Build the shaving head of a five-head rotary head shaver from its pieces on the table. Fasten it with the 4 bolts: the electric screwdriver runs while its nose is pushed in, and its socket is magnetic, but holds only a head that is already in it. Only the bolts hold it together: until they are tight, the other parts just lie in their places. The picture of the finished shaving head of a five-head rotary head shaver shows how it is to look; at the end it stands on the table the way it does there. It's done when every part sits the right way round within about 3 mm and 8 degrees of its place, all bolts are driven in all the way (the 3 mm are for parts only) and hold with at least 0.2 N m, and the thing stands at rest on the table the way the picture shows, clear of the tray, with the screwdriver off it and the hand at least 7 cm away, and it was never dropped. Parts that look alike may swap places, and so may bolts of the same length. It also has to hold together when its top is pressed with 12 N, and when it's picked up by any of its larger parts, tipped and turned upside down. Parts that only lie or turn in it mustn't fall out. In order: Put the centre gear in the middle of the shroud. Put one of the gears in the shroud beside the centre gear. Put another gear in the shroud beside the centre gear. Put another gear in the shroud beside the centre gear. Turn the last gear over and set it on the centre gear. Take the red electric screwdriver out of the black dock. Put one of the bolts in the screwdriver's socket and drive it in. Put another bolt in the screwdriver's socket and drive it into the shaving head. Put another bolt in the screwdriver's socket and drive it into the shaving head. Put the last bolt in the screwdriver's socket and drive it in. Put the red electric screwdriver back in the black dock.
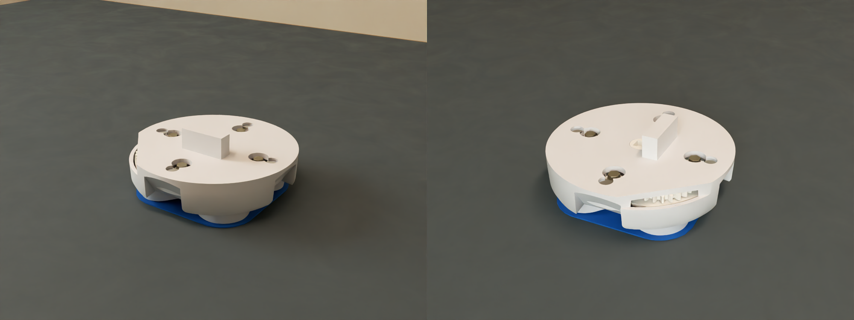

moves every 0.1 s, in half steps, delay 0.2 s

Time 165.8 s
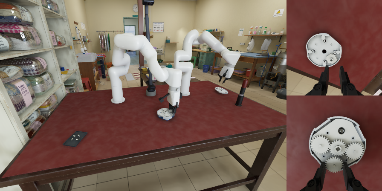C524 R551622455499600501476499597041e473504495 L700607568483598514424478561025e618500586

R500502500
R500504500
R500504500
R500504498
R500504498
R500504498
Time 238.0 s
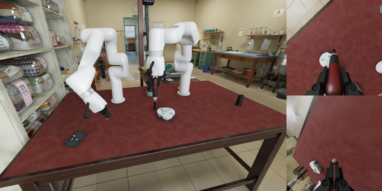C524 R454604416561579503422560516003e436495499 L517564434500600500409500543031e578504521

R577500526449432477500
R578506528448434474500
R575508526446438474500
R576512528442438473500
R576518530440440471500
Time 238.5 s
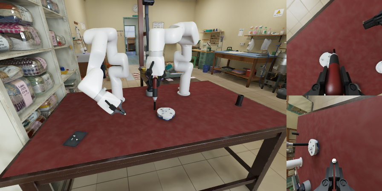C524 R473605423573568509446566448003e437495498 L517564434500600500409500543031e578504521

R572520527440444471500
R574524528436446470500
R573524523438452471500
R571526521442458471500
R568520518454468475500
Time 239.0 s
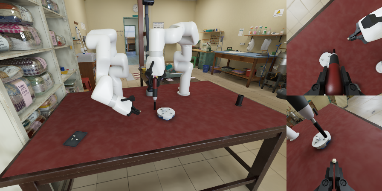C524 R493611430583553516501528404003e438498490 L517564434500600500409500543031e578504521

R554512514468480484500
R545508510481488493500
R539504507
R524500502498500500500
R510500502
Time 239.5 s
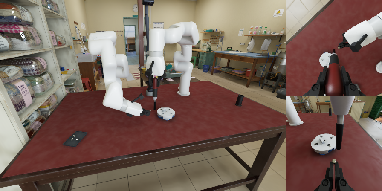C524 R508614434587546519521500402003e440501484 L517564434500600500409500543031e578504521

hold
R500500500
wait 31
L498498502
L493498503
L489500504
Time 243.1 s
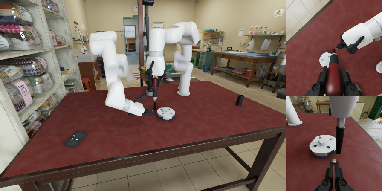C524 R509614435587546519521500402003e440501484 L517564434500600500409500542031e578504521

L489502504
L489502504
L489500502
L489502504
L493502503
